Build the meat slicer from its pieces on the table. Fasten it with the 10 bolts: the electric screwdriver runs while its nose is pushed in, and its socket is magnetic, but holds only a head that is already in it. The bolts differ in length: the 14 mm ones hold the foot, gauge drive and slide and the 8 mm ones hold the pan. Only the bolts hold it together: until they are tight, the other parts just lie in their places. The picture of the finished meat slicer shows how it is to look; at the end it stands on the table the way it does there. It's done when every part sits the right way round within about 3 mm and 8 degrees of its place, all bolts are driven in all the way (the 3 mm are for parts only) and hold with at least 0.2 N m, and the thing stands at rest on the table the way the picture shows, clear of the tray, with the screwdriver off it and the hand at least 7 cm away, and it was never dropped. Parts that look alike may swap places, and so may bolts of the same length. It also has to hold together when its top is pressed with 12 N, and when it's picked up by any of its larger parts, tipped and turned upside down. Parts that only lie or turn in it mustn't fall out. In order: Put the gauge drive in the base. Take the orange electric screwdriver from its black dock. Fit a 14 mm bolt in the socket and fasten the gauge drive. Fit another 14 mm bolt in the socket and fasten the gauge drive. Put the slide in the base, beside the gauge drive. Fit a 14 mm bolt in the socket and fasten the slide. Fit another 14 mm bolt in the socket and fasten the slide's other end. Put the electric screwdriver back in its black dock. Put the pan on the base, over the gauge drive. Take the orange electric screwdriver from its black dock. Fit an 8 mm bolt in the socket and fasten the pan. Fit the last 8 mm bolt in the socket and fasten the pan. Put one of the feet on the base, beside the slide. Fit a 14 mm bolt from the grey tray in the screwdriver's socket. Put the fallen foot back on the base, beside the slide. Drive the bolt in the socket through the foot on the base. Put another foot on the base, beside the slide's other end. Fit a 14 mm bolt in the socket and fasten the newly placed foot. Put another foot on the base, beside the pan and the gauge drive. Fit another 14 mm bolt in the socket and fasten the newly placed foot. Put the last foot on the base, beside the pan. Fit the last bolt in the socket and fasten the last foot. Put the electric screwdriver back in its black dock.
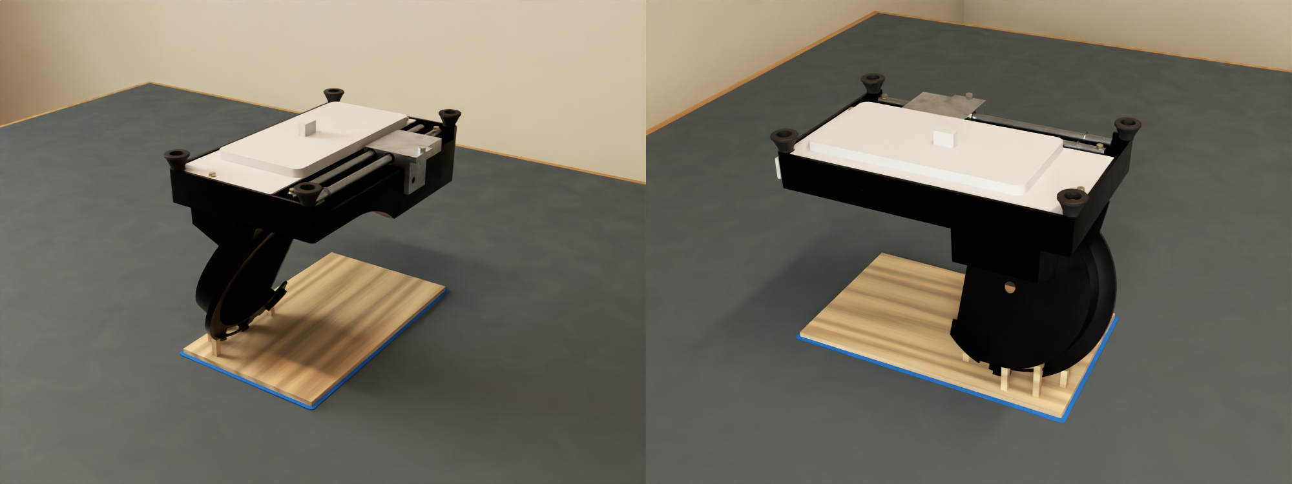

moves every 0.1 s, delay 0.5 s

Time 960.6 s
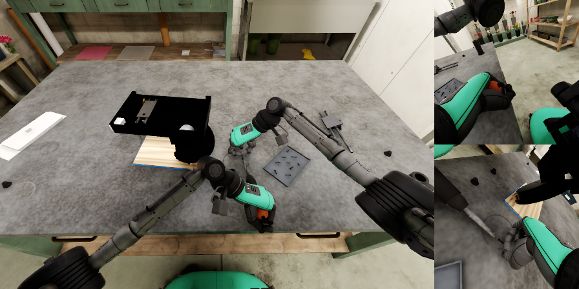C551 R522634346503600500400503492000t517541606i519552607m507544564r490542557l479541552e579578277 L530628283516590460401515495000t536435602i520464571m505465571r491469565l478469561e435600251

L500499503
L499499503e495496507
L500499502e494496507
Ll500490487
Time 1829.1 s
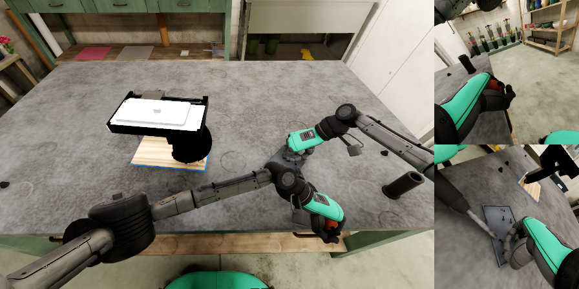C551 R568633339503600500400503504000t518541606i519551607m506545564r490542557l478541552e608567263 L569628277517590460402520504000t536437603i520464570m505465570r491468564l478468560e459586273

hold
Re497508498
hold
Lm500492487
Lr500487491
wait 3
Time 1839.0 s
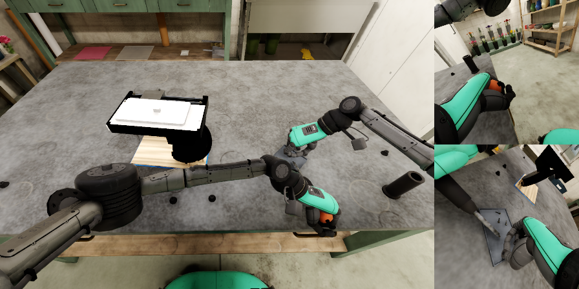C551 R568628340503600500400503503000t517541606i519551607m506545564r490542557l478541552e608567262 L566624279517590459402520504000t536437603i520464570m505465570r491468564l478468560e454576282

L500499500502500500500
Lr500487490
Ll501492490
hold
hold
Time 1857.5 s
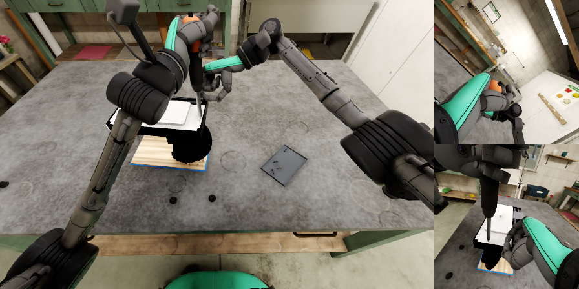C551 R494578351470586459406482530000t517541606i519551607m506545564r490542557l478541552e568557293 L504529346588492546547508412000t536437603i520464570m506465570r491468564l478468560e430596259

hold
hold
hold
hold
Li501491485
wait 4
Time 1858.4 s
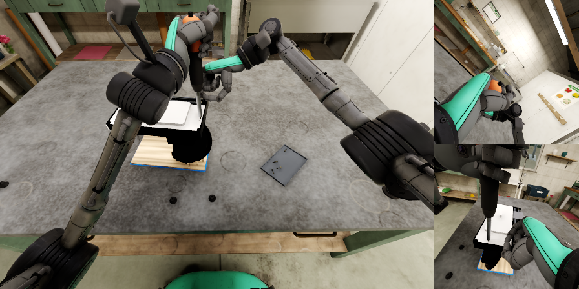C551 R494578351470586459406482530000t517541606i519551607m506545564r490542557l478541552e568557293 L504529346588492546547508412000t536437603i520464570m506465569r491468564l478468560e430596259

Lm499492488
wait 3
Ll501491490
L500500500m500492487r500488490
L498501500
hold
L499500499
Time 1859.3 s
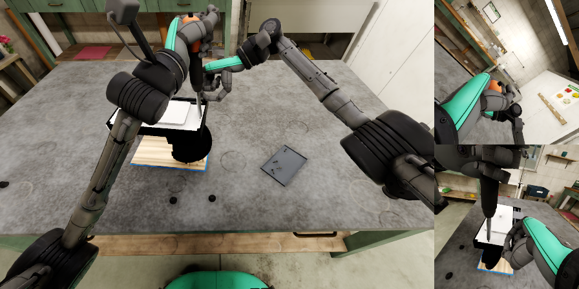C551 R494578351470586459406482530000t517541606i519551607m506545564r490542557l478541552e568557293 L504529346588492546547508412000t536437603i520464570m505465570r491468564l478468560e430596259

Lm501492488
hold
hold
hold
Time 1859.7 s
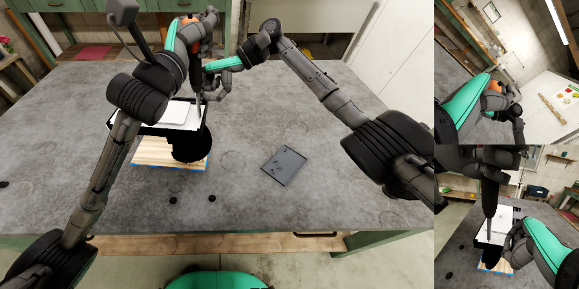C551 R494578351470586459406482530000t517541606i519551607m506545564r490542557l478541552e568557292 L503530346588492546547508412000t536437603i520464570m505465569r491468564l478468560e430596258

hold
Lr500487491l500492490
hold
hold
hold
hold
hold
Lm500492487
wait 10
Li502491485
hold
hold
L499501500
hold
L500501499
L500501499
L500501499l500492490
L500501500
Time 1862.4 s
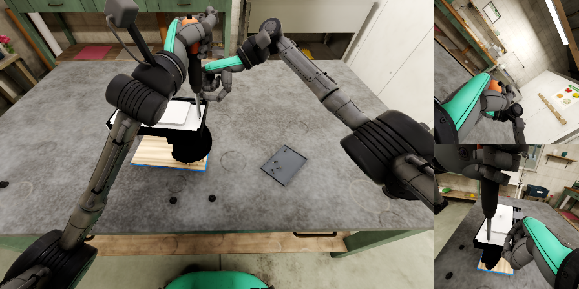C551 R494578351470586459406482530000t517541606i519551607m506545564r490542557l478541552e568557293 L503530346588492546547508412000t536437603i520464570m506465569r491468564l478468560e430596258

L500501500
L500502499m499492488
hold
L500501500
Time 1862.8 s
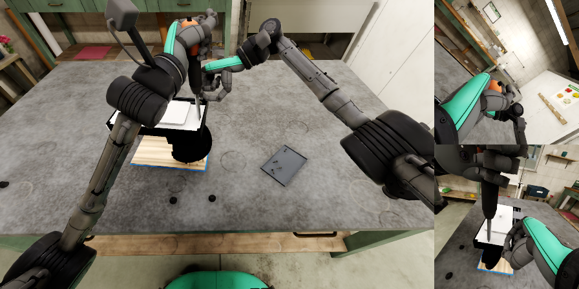C551 R494578351470586459406482530000t517541606i519551607m506545564r490542557l478541552e568557292 L503531346588492546547508412000t536437603i520464570m506465569r491468564l478468560e430596257

L501501500
L500501499
L500501499m500492487
L500501500
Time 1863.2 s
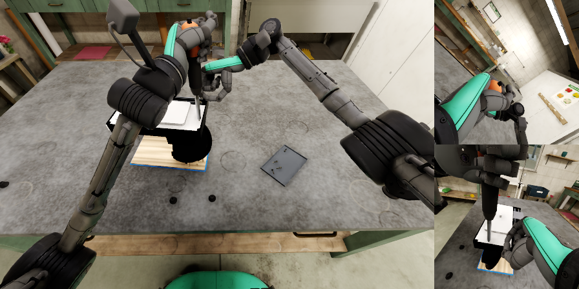C551 R494578351470586459406482530000t517541606i519551607m506545564r490542557l478541552e568557293 L503532346588492546547508412000t536437603i520464570m505465569r491468564l478468560e429596257

hold
hold
L500500500m500492488
hold
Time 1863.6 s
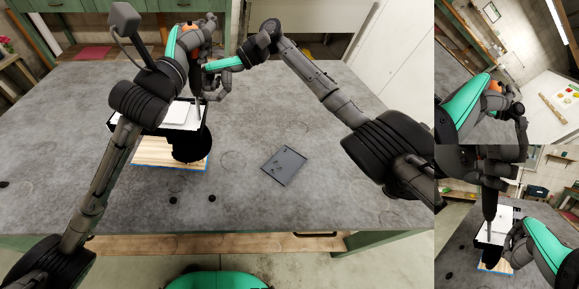C551 R494578351470586459406482530000t517541606i519551607m506545564r490542557l478541552e568557293 L503532346588492546547509412000t536437603i520464570m505465570r491468564l478468560e429597256

hold
hold
Li501490486
Lm501492487
Le564518474
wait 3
R498500500
hold
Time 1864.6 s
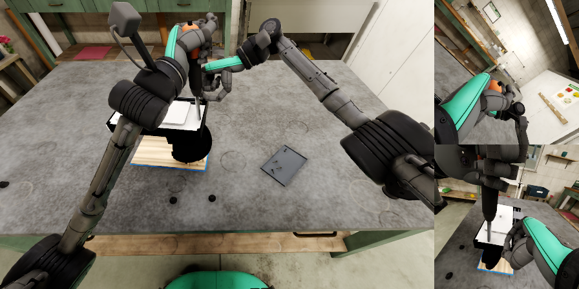C551 R494578351470586459406482530000t517541606i519551607m506545564r490542557l478541552e568557293 L503532346588492546547509412000t536437603i520464570m505465570r491468564l478468560e429596256

hold
Lm500492488r499487491
hold
hold
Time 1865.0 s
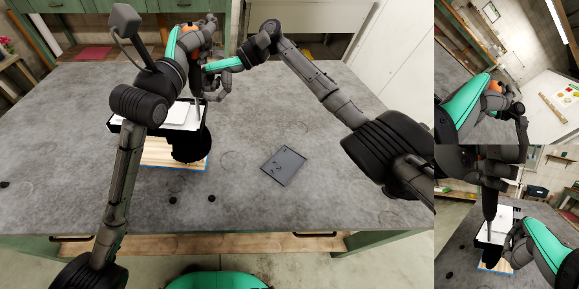C551 R494578351470586459406482530000t517541606i519551607m506545564r490542557l478541552e568557293 L503533346589492546546509412000t536437603i520464570m506465569r491468564l478468560e445601250

hold
hold
hold
hold
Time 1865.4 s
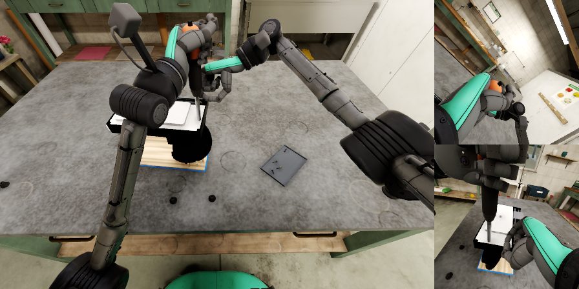C551 R494578351470586459406482530000t517541606i519551607m506545564r490542557l478541552e568557293 L503533346588492546547509412000t536437603i520464570m506465570r491468564l478468560e445601250

hold
Lr500487491l501492490
Lm499492487
hold
hold
Li502491485
hold
Ll499490490
Lm500492488
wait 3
Lm501492487
Ll500490489
hold
hold
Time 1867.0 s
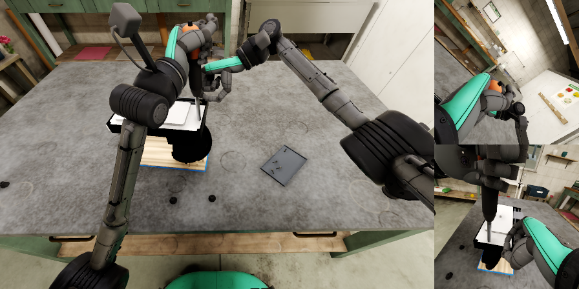C551 R494578351470586459406482530000t517541606i519551607m506545564r490542557l478541552e568557293 L503533346588492546547508412000t536437603i520464570m506465569r491468564l478468560e445601250

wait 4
Lm500492488
Lr500487490
hold
hold
L500501500
L500503500
Li501490485
L499503500
L499504500
Lm499492487
Lr500487491
L500504501
hold
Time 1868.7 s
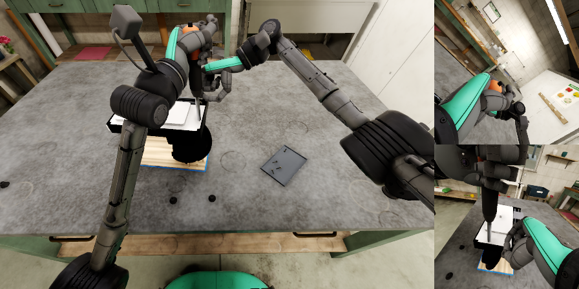C551 R494578351470586459406482530000t517541606i519551607m506545564r490542557l478541552e568557293 L503533346588492546547509412000t536437603i520464570m506465569r491468564l478468560e445601250

hold
hold
L499504501
Lm500492488l499490490
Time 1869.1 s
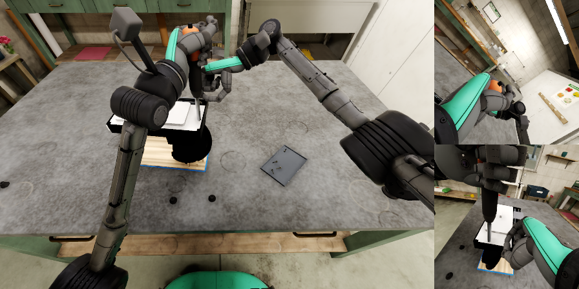C551 R494578351470586459406482530000t517541606i519551607m506545564r490542557l478541552e568557293 L503533346588492546547509412000t536437603i520464570m505465569r491468564l478468560e445601250

L499504500
hold
L499504501
hold
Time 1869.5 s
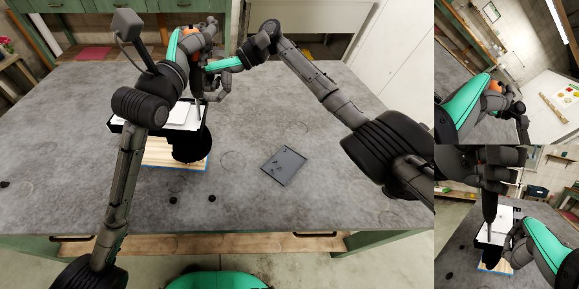C551 R494578351470586459406482530000t517541606i519551607m506545564r490542557l478541552e568557293 L503534346588493546547509412000t536437603i520464570m505465569r491468564l478468560e445601250

L499504501
hold
L499504501
hold
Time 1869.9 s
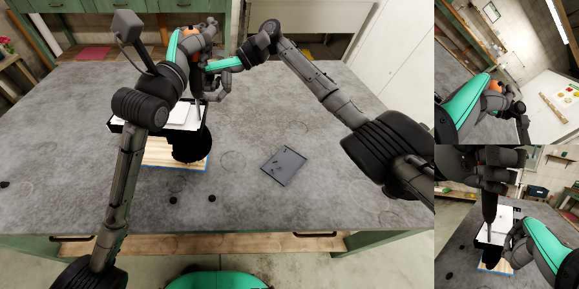C551 R494578351470586459406482530000t517541606i519551607m506545564r490542557l478541552e568557293 L503534346588493546547509412000t536436603i520464570m505465570r491468564l478468560e445601249

L499504501m501492488l500490489
hold
L499505501
hold
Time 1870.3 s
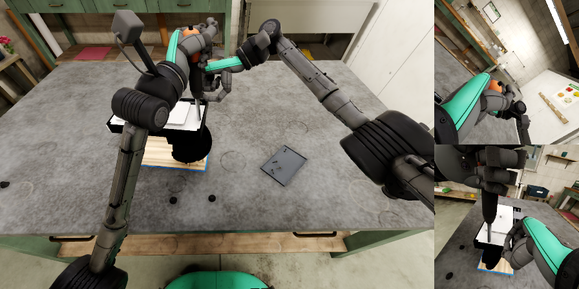C551 R494578351470586459406482530000t517541606i519551607m506545564r490542557l478541552e568557293 L503534346588493546547509412000t536436603i520464570m505465570r491468564l478468560e445602249

L499504501
hold
Lm500492488
L499504501
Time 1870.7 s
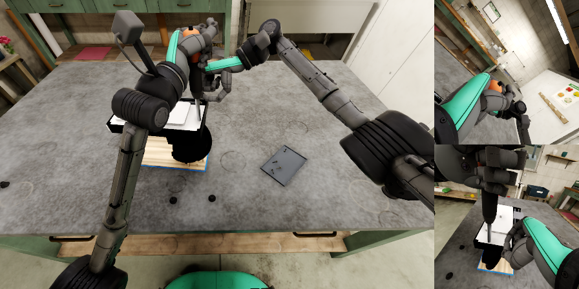C551 R494578351470586459406482530000t517541606i519551607m506545564r490542557l478541552e568557293 L503534346588493546547509412000t536436603i520464570m506465570r491468564l478468560e445602249

hold
hold
L499504501m499492487r499487491
hold
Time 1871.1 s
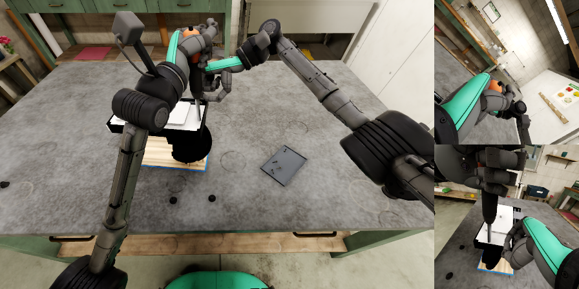C551 R494578351470586459406482530000t517541606i519551607m506545564r490542557l478541552e568557293 L503534346588493546547509412000t536436603i520464570m506465570r491468564l478468560e445602249

hold
Ll499491489
hold
L499505501i502491486r500488490
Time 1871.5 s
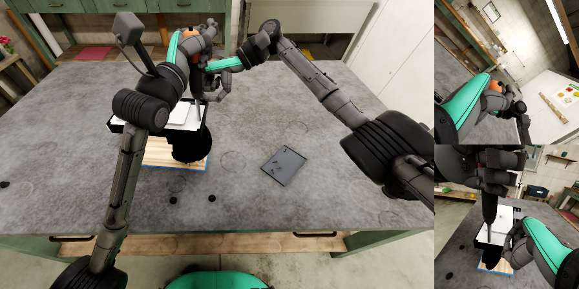C551 R494578351470586459406482530000t517541606i519551607m506545564r490542557l478541552e568557293 L503535346588493546547509412000t536436603i520464570m506465570r491468564l478468560e445602249

hold
hold
hold
Lm500492488e570500472
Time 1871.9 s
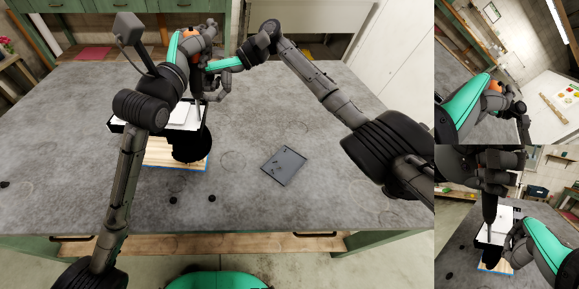C551 R494578351470586459406482530000t517541606i519551607m506545564r490542557l478541552e568557293 L503535346588493546547509412000t536436603i520464570m505465570r491468564l478468560e445602249

hold
hold
hold
Ll500490489
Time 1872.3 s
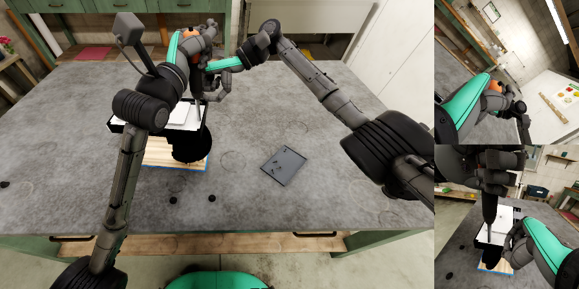C551 R494578351470586459406482530000t517541606i519551607m506545564r490542557l478541552e568557293 L503535346588493546547509412000t536436603i520464570m505465569r491468564l478468560e445602249

hold
hold
hold
hold
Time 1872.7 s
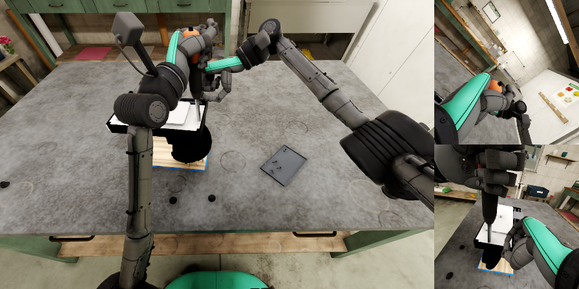C551 R494578351470586459406482530000t517541606i519551607m506545564r490542557l478541552e568557293 L503535346589493546546509412000t536436603i520464570m505465569r491468564l478468560e462601243

hold
hold
Lr500487491
hold
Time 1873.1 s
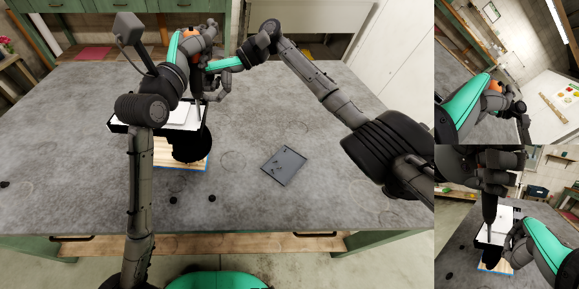C551 R494578351470586459406482530000t517541606i519551607m506545564r490542557l478541552e568557293 L503535346588493546547509412000t536436603i520464570m505465569r491468564l478468560e463601243

L499503501
L499502501m500492487e493502501
L498497501
L498492500e493500508
L498485500i501491485e490498514
L498477499e488495520
L499479499e490494519
L500485499l500492489e493496515
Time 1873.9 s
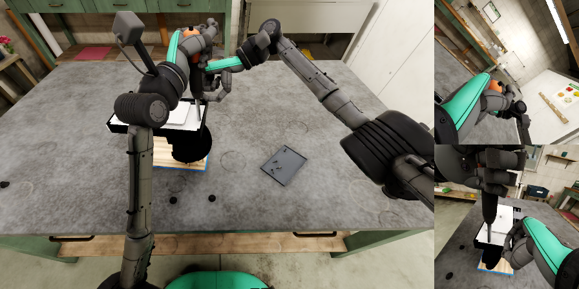C551 R494578351470586459406482530000t517541606i519551607m506545564r490542557l478541552e568557293 L503534346589493546547509412000t536436603i520464570m505465569r491468564l478468560e461601243

L500491499
Lm501492488
L500498500l500491490
Lr499487491
